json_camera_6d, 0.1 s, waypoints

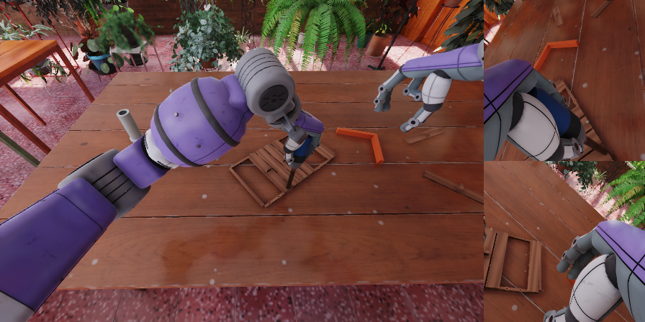R 296 -89 368, 0 64 77, -22 -75 63, 48, tips 15 15 124, 24 78 125, 6 78 125, -10 40 66. L 127 -10 439, 0 66 75, -86 38 -34, 27, tips 18 -26 124, 21 -69 125, 4 -67 124, -12 -64 122. Base. Head -1 50. Camera 478, 0 -64 -77
{"right": {"position": [0.296, -0.089, 0.368], "rotation": [-0.976, 0.167, -0.139, -0.218, -0.749, 0.626], "gripper": 0.048, "thumb": [0.015, 0.015, 0.124], "index": [0.024, 0.078, 0.125], "middle": [0.006, 0.078, 0.125], "ring": [-0.010, 0.040, 0.066]}, "left": {"position": [0.127, -0.010, 0.439], "rotation": [0.510, 0.647, -0.567, -0.860, 0.380, -0.340], "gripper": 0.027, "thumb": [0.018, -0.026, 0.124], "index": [0.021, -0.069, 0.125], "middle": [0.004, -0.067, 0.124], "ring": [-0.012, -0.064, 0.122]}, "base": [0.000, 0.000, 0.000], "head": [-0.010, 0.873]}

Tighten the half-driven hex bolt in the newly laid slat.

{"right": {"position": [0.296, -0.089, 0.368], "rotation": [-0.976, 0.168, -0.139, -0.218, -0.749, 0.626], "gripper": 0.047, "thumb": [0.015, 0.016, 0.124], "index": [0.024, 0.078, 0.125], "middle": [0.006, 0.078, 0.125], "ring": [-0.010, 0.040, 0.065]}, "left": {"position": [0.127, 0.000, 0.450], "rotation": [0.510, 0.647, -0.567, -0.860, 0.380, -0.340], "gripper": 0.011, "thumb": [0.020, -0.055, 0.114], "index": [0.020, -0.050, 0.119], "middle": [0.004, -0.061, 0.122], "ring": [-0.012, -0.065, 0.122]}, "base": [0.000, 0.000, 0.000], "head": [-0.012, 0.873]}
